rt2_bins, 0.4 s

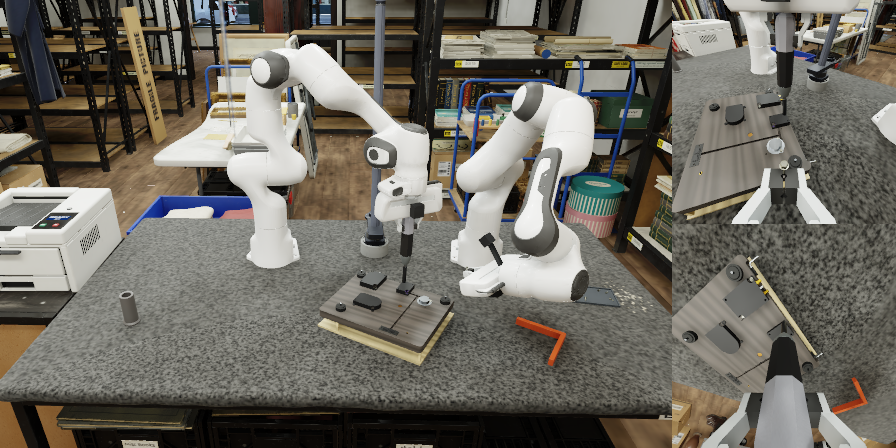R 314 75 259, 2 1 -100, -43 91 0, 32. L 472 224 203, -68 -65 -32, -69 72 0, 2. Camera 1585 -92 879, -90 -3 -44, -3 100 0

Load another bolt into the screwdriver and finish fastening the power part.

0 128 128 128 128 128 128 184 156 76 130 105 151 168 246
